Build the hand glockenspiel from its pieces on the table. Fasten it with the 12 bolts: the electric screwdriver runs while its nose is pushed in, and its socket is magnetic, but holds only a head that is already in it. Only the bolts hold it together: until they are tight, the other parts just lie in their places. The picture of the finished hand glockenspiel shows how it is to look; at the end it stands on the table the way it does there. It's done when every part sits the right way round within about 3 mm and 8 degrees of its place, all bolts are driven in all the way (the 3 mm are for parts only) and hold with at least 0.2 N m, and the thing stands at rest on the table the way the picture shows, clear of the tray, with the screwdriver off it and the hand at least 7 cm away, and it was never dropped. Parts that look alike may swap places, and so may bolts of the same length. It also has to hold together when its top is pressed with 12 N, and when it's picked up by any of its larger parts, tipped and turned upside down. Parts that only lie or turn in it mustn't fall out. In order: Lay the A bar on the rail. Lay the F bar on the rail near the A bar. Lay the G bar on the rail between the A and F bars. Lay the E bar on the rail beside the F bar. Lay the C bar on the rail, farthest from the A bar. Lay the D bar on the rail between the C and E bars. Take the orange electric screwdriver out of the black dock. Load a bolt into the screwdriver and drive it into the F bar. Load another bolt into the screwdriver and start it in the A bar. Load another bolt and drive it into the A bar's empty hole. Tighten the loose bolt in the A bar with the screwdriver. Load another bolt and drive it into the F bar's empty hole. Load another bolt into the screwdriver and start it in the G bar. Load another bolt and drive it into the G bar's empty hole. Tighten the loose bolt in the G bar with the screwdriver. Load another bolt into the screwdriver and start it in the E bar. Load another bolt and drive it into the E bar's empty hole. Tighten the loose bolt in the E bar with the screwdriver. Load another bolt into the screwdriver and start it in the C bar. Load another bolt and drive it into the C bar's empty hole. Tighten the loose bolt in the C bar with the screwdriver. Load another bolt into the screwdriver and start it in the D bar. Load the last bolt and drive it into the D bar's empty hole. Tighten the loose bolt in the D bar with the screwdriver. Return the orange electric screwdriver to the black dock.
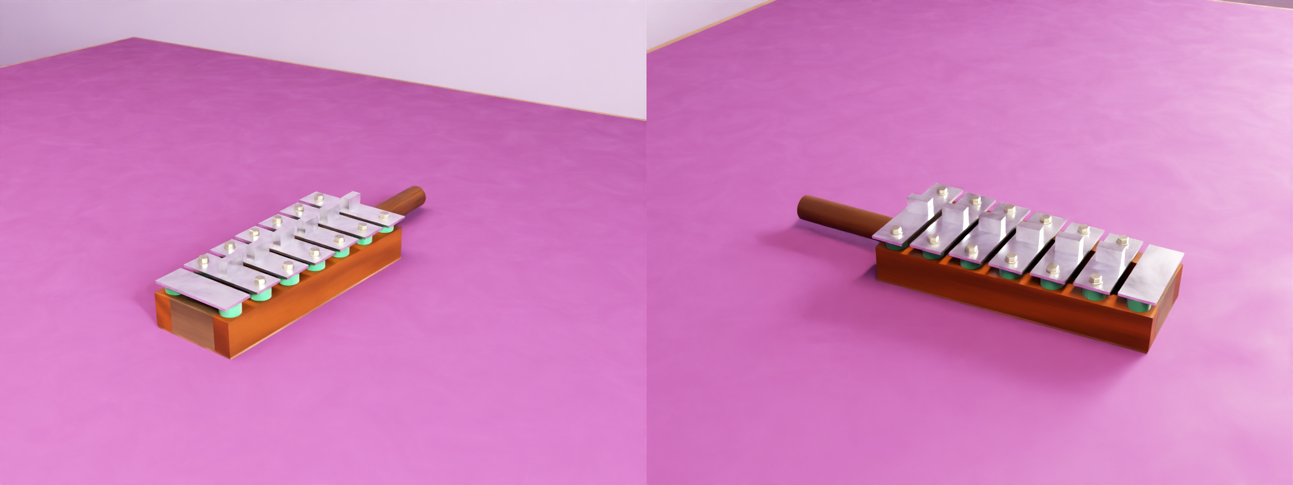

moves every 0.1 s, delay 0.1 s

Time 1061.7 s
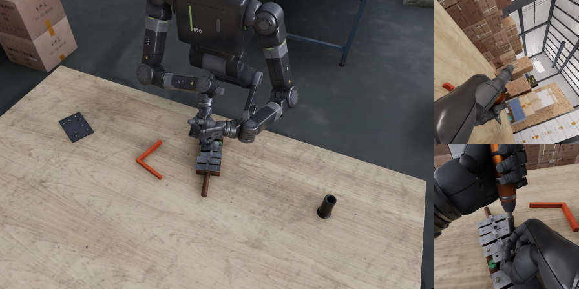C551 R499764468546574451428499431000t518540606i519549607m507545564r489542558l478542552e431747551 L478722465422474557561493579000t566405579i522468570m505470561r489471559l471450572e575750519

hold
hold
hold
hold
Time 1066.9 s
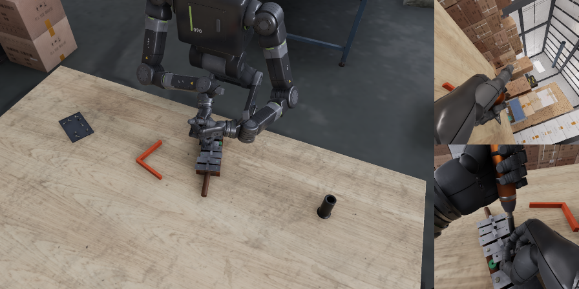C551 R499764468546574451428499431000t518540606i519549607m507545564r489542558l478542552e431747551 L478722465422474557561493579000t566405579i522468570m505470561r489471559l471450572e575750519

hold
hold
hold
hold
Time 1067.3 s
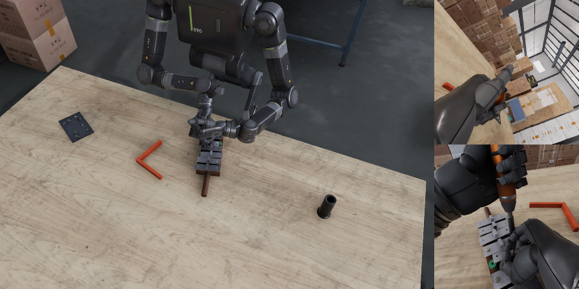C551 R499764468546574451428499431000t518540606i519549607m507545564r489542558l478542552e431747551 L478722465422474557561493579000t566405579i522468570m505470561r489471559l471450572e575750519

hold
hold
hold
hold
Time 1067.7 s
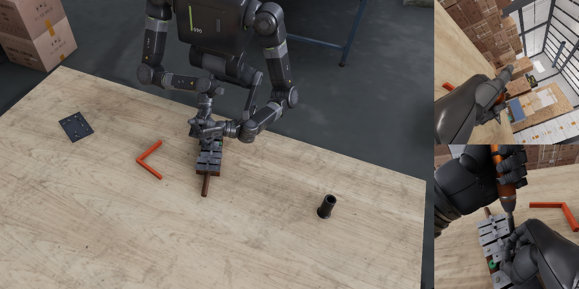C551 R499764468546574451428499431000t518540606i519549607m507545564r489542558l478542552e431747551 L478722465422474557561493579000t566405579i522468570m505470561r489471559l471450572e575750519

hold
hold
hold
hold
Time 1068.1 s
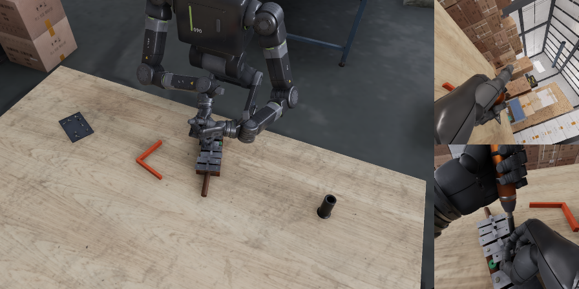C551 R499764468546574451428499431000t518540606i519549607m507545564r489542558l478542552e431747551 L478722465422474557561493579000t566405579i522468570m505470561r489471559l471450572e575750519

hold
hold
hold
hold
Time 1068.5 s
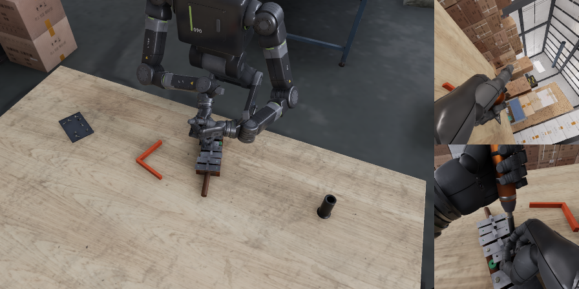C551 R499764468546574451428499431000t518540606i519549607m507545564r489542558l478542552e431747551 L478722465422474557561493579000t566405579i522468570m505470561r489471559l471450572e575750519

hold
hold
hold
hold
hold
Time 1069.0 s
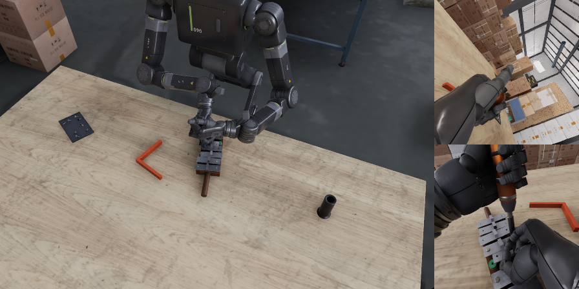C551 R499764468546574451428499431000t518540606i519549607m507545564r489542558l478542552e431747551 L478722465422474557561493579000t566405579i522468570m505470561r489471559l471450572e575750519

hold
hold
hold
hold
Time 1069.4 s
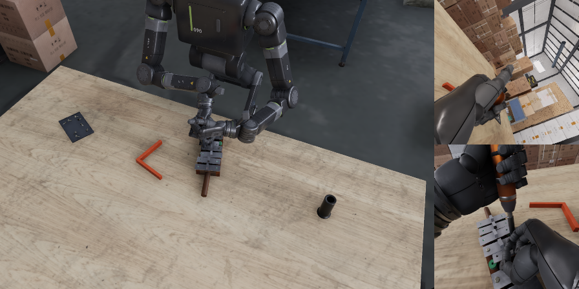C551 R499764468546574451428499431000t518540606i519549607m507545564r489542558l478542552e431747551 L478722465422474557561493579000t566405579i522468570m505470561r489471559l471450572e575750519

hold
hold
hold
hold
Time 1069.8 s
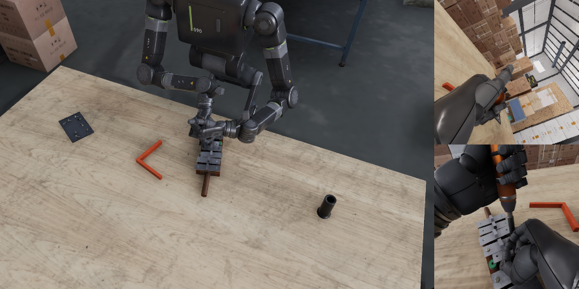C551 R499764468546574451428499431000t518540606i519549607m507545564r489542558l478542552e431747551 L478722465422474557561493579000t566405579i522468570m505470561r489471559l471450572e575750519

hold
hold
hold
hold
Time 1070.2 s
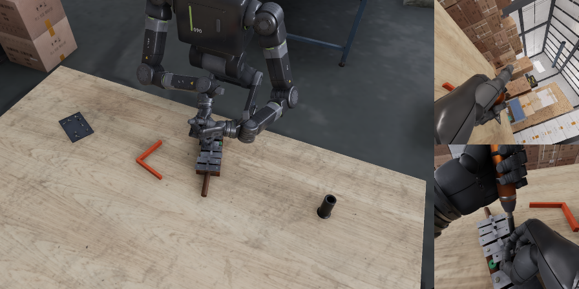C551 R499764468546574451428499431000t518540606i519549607m507545564r489542558l478542552e431747551 L478722465422474557561493579000t566405579i522468570m505470561r489471559l471450572e575750519

hold
hold
R499500500
R499499500
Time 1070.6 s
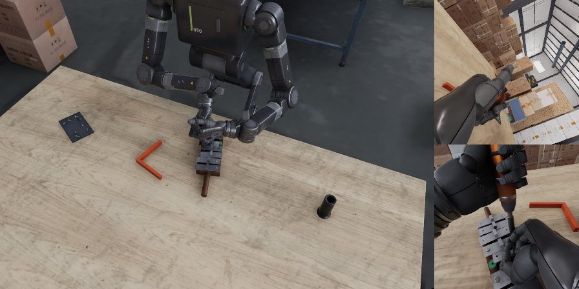C551 R499764468546574451428499431000t518540606i519549607m507545564r489542558l478542552e431747551 L478722465422474557561493579000t566405579i522468570m505470561r489471559l471450572e575750519

R499496500
R500493501
R501493504
R503495508
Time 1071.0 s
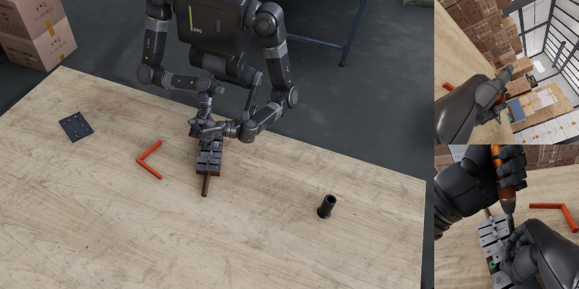C551 R500763468546574451428499431000t518540606i519550607m507545564r489542558l478542552e431747551 L478722465422474557561493579000t566405579i522468570m505470561r489471559l471450572e575750519

R504497512
R505498515
R505499515e500502505
R504500513
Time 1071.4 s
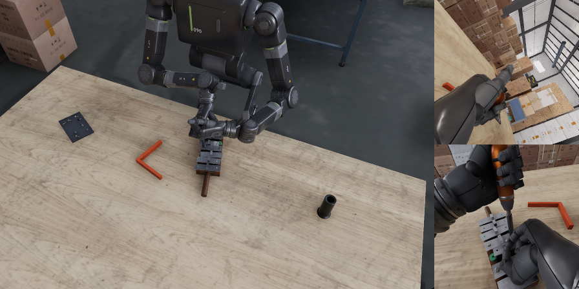C551 R502762474546574451428499431000t518540606i519550607m507545564r489542558l478542552e432748553 L478722465422474557561493579000t566405579i522468570m505470561r489471559l471450572e575750519

R502500509
hold
R499500502
R499500501
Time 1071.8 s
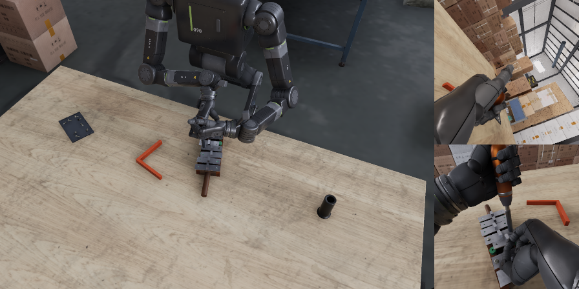C551 R502762476546574451428499431000t518540606i519550607m507545564r489542558l478542552e432749554 L478722465422474557561493579000t566405579i522468570m505470561r489471559l471450572e575750519

hold
hold
hold
hold
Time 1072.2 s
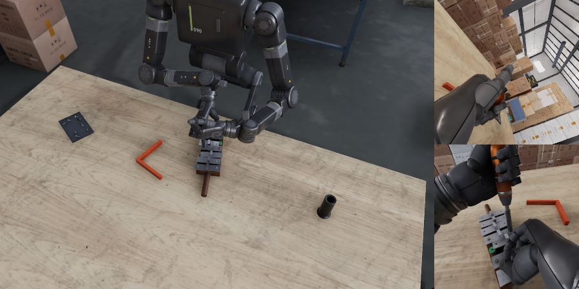C551 R502762476546574451428499431000t518540606i519550607m507545564r489542558l478542552e432749554 L478722465422474557561493579000t566405579i522468570m505470561r489471559l471450572e575750519

hold
hold
hold
hold
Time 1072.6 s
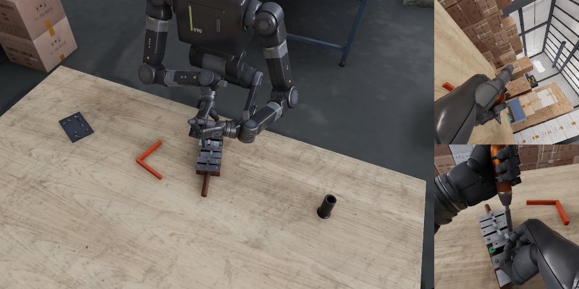C551 R502762476546574451428499431000t518540606i519550607m507545564r489542558l478542552e432749554 L478722465422474557561493579000t566405579i522468570m505470561r489471559l471450572e575750519

hold
hold
hold
hold
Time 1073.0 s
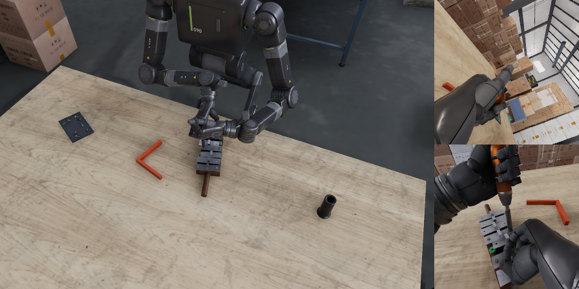C551 R502762476546574451428499431000t518540606i519550607m507545564r489542558l478542552e432749554 L478722465422474557561493579000t566405579i522468570m505470561r489471559l471450572e575750519

hold
hold
hold
hold
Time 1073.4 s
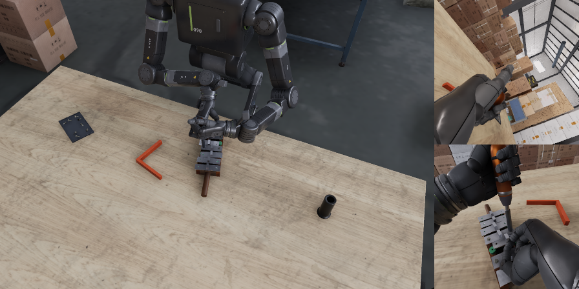C551 R502762476546574451428499431000t518540606i519550607m507545564r489542558l478542552e432749554 L478722465422474557561493579000t566405579i522468570m505470561r489471559l471450572e575750519

hold
hold
hold
hold
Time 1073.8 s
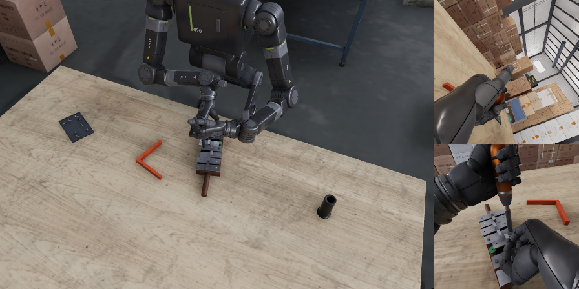C551 R502762476546574451428499431000t518540606i519550607m507545564r489542558l478542552e432749554 L478722465422474557561493579000t566405579i522468570m505470561r489471559l471450572e575750519

hold
hold
hold
hold
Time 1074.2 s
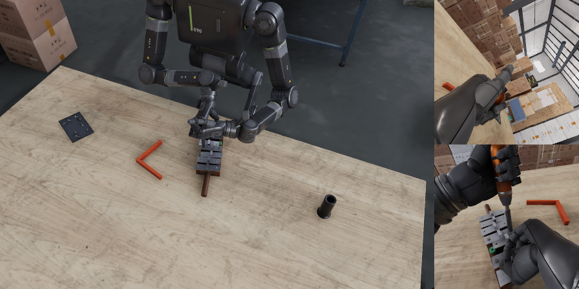C551 R502762476546574451428499431000t518540606i519550607m507545564r489542558l478542552e432749554 L478722465422474557561493579000t566405579i522468570m505470561r489471559l471450572e575750519

hold
hold
hold
hold
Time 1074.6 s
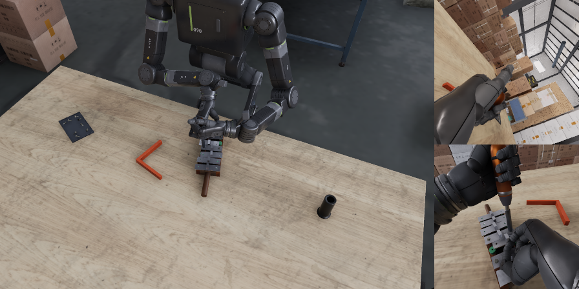C551 R502762476546574451428499431000t518540606i519550607m507545564r489542558l478542552e432749554 L478722465422474557561493579000t566405579i522468570m505470561r489471559l471450572e575750519

hold
hold
hold
hold
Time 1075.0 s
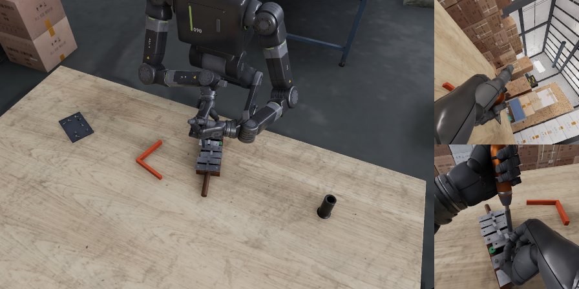C551 R502762476546574451428499431000t518540606i519550607m507545564r489542558l478542552e432749554 L478722465422474557561493579000t566405579i522468570m505470561r489471559l471450572e575750519

hold
hold
hold
hold
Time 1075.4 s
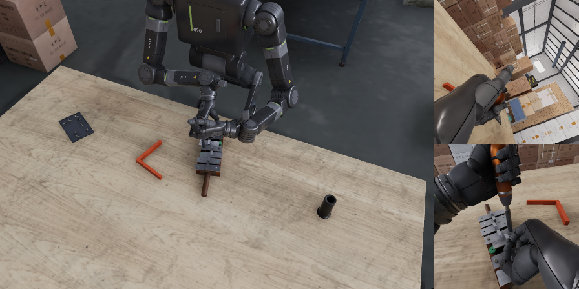C551 R502762476546574451428499431000t518540606i519550607m507545564r489542558l478542552e432749554 L478722465422474557561493579000t566405579i522468570m505470561r489471559l471450572e575750519

hold
hold
hold
hold
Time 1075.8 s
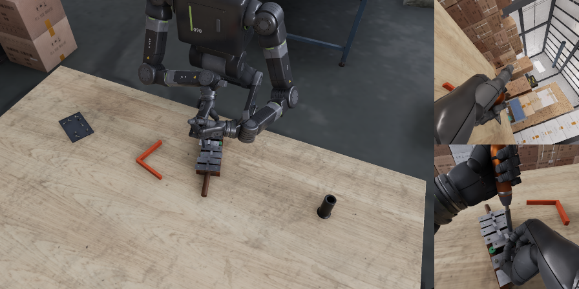C551 R502762476546574451428499431000t518540606i519550607m507545564r489542558l478542552e432749554 L478722465422474557561493579000t566405579i522468570m505470561r489471559l471450572e575750519

hold
hold
hold
hold
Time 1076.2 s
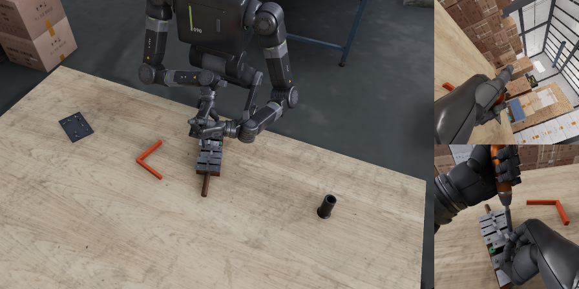C551 R502762476546574451428499431000t518540606i519550607m507545564r489542558l478542552e432749554 L478722465422474557561493579000t566405579i522468570m505470561r489471559l471450572e575750519

hold
hold
hold
hold
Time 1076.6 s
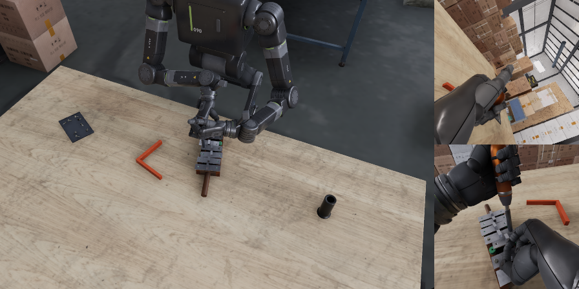C551 R502762476546574451428499431000t518540606i519550607m507545564r489542558l478542552e432749554 L478722465422474557561493579000t566405579i522468570m505470561r489471559l471450572e575750519

hold
hold
hold
hold
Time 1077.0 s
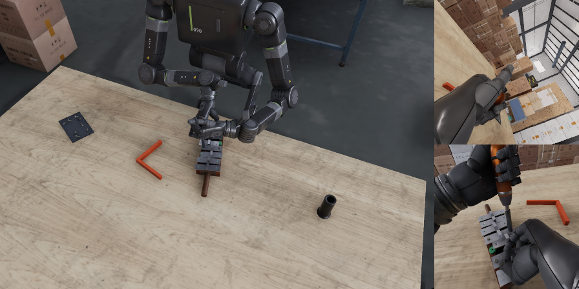C551 R502762476546574451428499431000t518540606i519550607m507545564r489542558l478542552e432749554 L478722465422474557561493579000t566405579i522468570m505470561r489471559l471450572e575750519

hold
hold
hold
hold
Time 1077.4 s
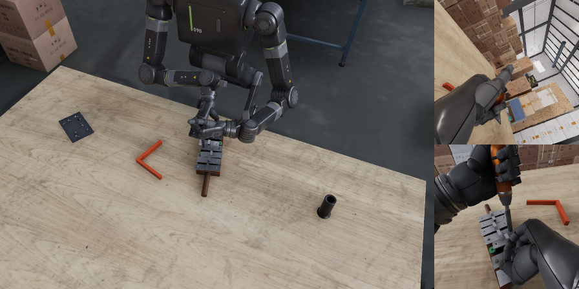C551 R502762476546574451428499431000t518540606i519550607m507545564r489542558l478542552e432749554 L478722465422474557561493579000t566405579i522468570m505470561r489471559l471450572e575750519

hold
hold
hold
hold
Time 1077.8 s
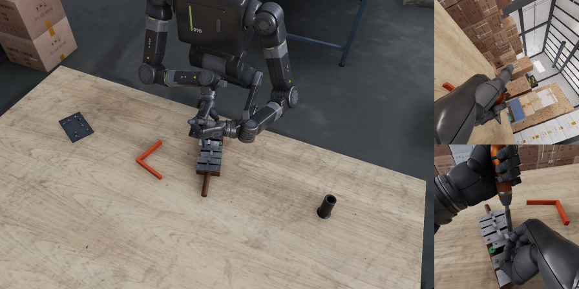C551 R502762476546574451428499431000t518540606i519550607m507545564r489542558l478542552e432749554 L478722465422474557561493579000t566405579i522468570m505470561r489471559l471450572e575750519

hold
hold
hold
hold
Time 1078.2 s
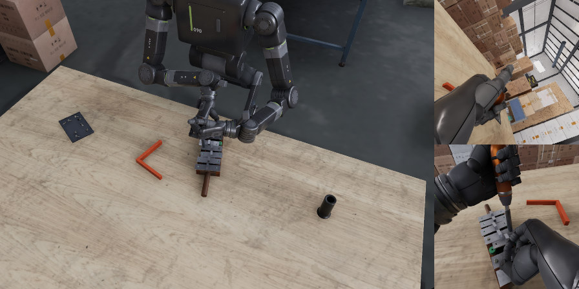C551 R502762476546574451428499431000t518540606i519550607m507545564r489542558l478542552e432749554 L478722465422474557561493579000t566405579i522468570m505470561r489471559l471450572e575750519

hold
hold
hold
hold
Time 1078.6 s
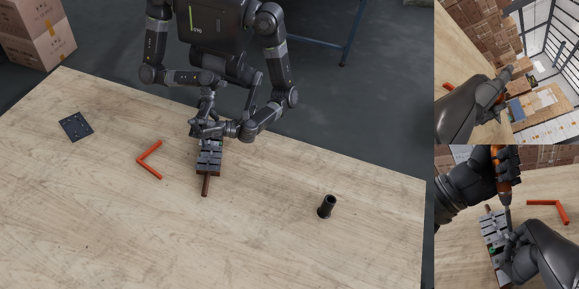C551 R502762476546574451428499431000t518540606i519550607m507545564r489542558l478542552e432749554 L478722465422474557561493579000t566405579i522468570m505470561r489471559l471450572e575750519

hold
hold
hold
hold
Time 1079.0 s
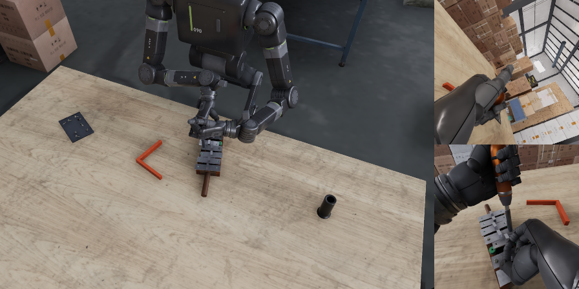C551 R502762476546574451428499431000t518540606i519550607m507545564r489542558l478542552e432749554 L478722465422474557561493579000t566405579i522468570m505470561r489471559l471450572e575750519

hold
hold
hold
hold
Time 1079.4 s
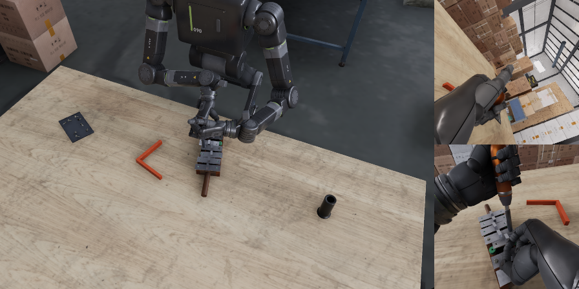C551 R502762476546574451428499431000t518540606i519550607m507545564r489542558l478542552e432749554 L478722465422474557561493579000t566405579i522468570m505470561r489471559l471450572e575750519

hold
hold
hold
hold
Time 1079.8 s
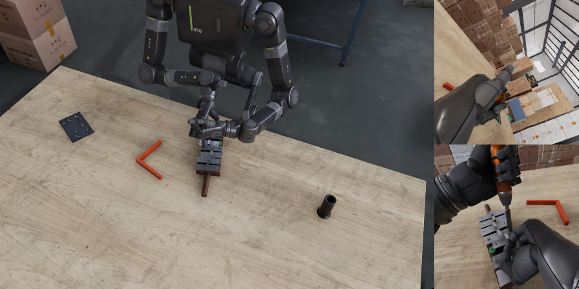C551 R502762476546574451428499431000t518540606i519550607m507545564r489542558l478542552e432749554 L478722465422474557561493579000t566405579i522468570m505470561r489471559l471450572e575750519

hold
hold
hold
hold
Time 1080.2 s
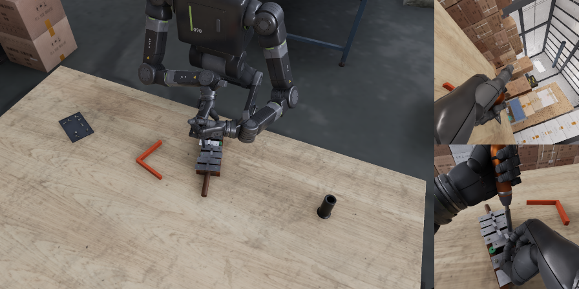C551 R502762476546574451428499431000t518540606i519550607m507545564r489542558l478542552e432749554 L478722465422474557561493579000t566405579i522468570m505470561r489471559l471450572e575750519

hold
hold
hold
hold
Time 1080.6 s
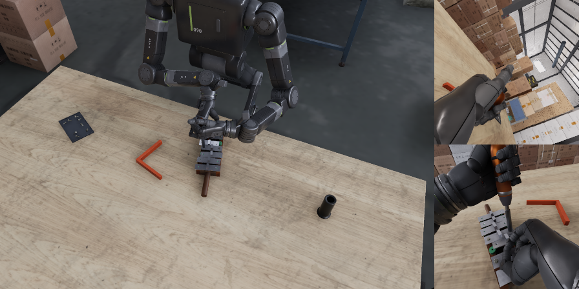C551 R502762476546574451428499431000t518540606i519550607m507545564r489542558l478542552e432749554 L478722465422474557561493579000t566405579i522468570m505470561r489471559l471450572e575750519

hold
hold
hold
hold
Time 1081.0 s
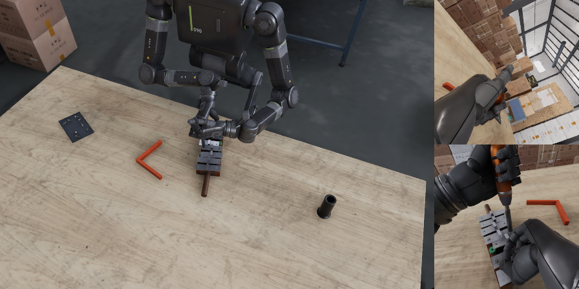C551 R502762476546574451428499431000t518540606i519550607m507545564r489542558l478542552e432749554 L478722465422474557561493579000t566405579i522468570m505470561r489471559l471450572e575750519

hold
hold
hold
hold
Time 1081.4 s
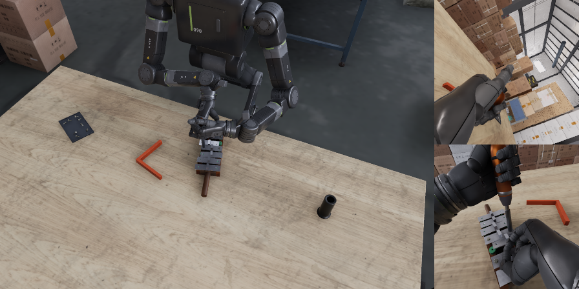C551 R502762476546574451428499431000t518540606i519550607m507545564r489542558l478542552e432749554 L478722465422474557561493579000t566405579i522468570m505470561r489471559l471450572e575750519

hold
hold
hold
hold
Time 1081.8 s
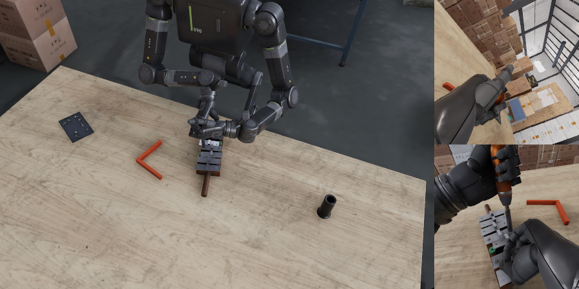C551 R502762476546574451428499431000t518540606i519550607m507545564r489542558l478542552e432749554 L478722465422474557561493579000t566405579i522468570m505470561r489471559l471450572e575750519

hold
hold
hold
hold
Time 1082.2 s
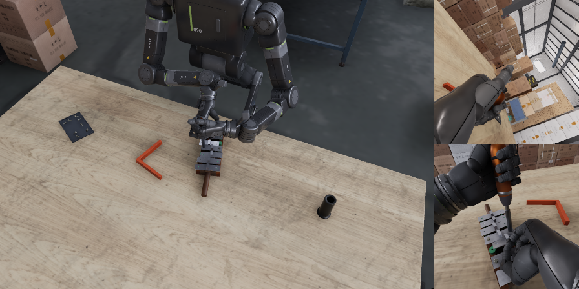C551 R502762476546574451428499431000t518540606i519550607m507545564r489542558l478542552e432749554 L478722465422474557561493579000t566405579i522468570m505470561r489471559l471450572e575750519

hold
hold
hold
hold
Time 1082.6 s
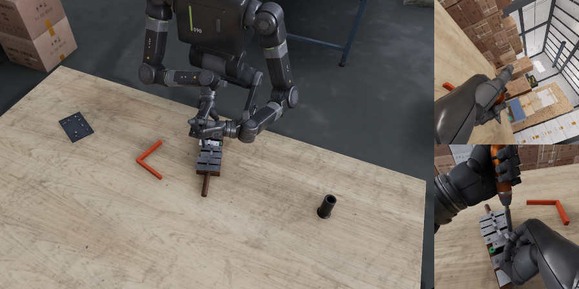C551 R502762476546574451428499431000t518540606i519550607m507545564r489542558l478542552e432749554 L478722465422474557561493579000t566405579i522468570m505470561r489471559l471450572e575750519

hold
hold
hold
hold
